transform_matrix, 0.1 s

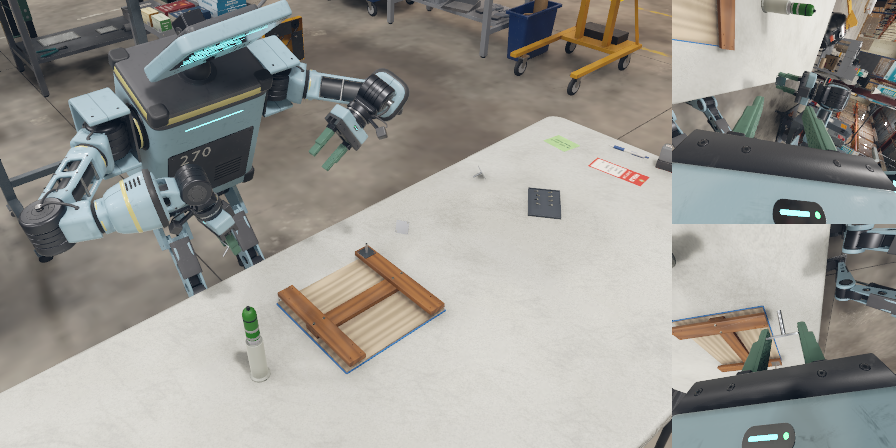R 416 -133 194, 0 28 -96, -100 -5 -2, 37. L 462 119 356, 0 -85 -53, 0 -53 85, 55. Base. Camera 1515 -615 1122, -65 47 -60, 61 79 -4
right matrix: 0.055 -0.998 0.001 0.416 -0.958 -0.053 0.283 -0.133 -0.282 -0.017 -0.959 0.194; gripper: 0.037
left matrix: 1.000 -0.003 0.003 0.462 0.000 -0.534 -0.846 0.119 0.004 0.846 -0.534 0.356; gripper: 0.055
base: 0.000 0.000 0.000

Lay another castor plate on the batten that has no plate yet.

right matrix: -0.255 -0.967 -0.001 0.420 -0.904 0.239 0.356 -0.121 -0.344 0.091 -0.935 0.202; gripper: 0.000
left matrix: 1.000 -0.002 0.002 0.461 0.001 -0.510 -0.860 0.085 0.003 0.860 -0.510 0.342; gripper: 0.050
